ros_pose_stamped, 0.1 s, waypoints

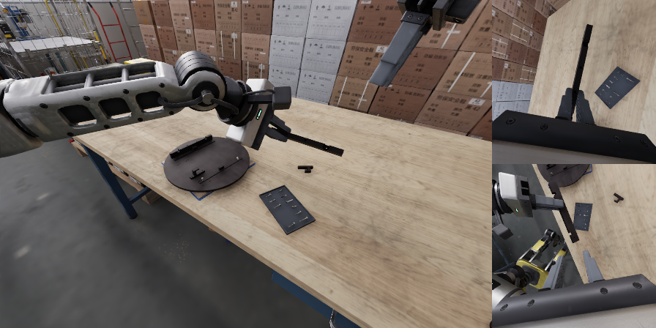R 378 -291 378, -2 27 -96, 54 -81 -24, 34. L 453 -174 251, 23 -74 -63, -45 48 -75, 9. Base. Head -13 40. Camera 123 -19 465, 75 -17 -64, -22 -97 0
right_pose: {position: {x: 0.3778, y: -0.2908, z: 0.3784}, orientation: {x: -0.951, y: -0.279, z: -0.030, w: 0.134}}
right_gripper: {position: 0.0338}
left_pose: {position: {x: 0.4533, y: -0.1744, z: 0.2510}, orientation: {x: -0.265, y: 0.862, z: -0.433, w: 0.003}}
left_gripper: {position: 0.0092}
base: {forward: 0.0000, left: 0.0000, turn_left: 0.000}
head: {pan: -0.225, tilt: 0.698}

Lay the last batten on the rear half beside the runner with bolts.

right_pose: {position: {x: 0.3775, y: -0.2912, z: 0.3783}, orientation: {x: -0.950, y: -0.280, z: -0.030, w: 0.137}}
left_pose: {position: {x: 0.4585, y: -0.1696, z: 0.2672}, orientation: {x: -0.267, y: 0.863, z: -0.430, w: 0.003}}
left_gripper: {position: 0.0051}
base: {forward: 0.0000, left: 0.0000, turn_left: 0.001}
head: {pan: -0.218, tilt: 0.698}
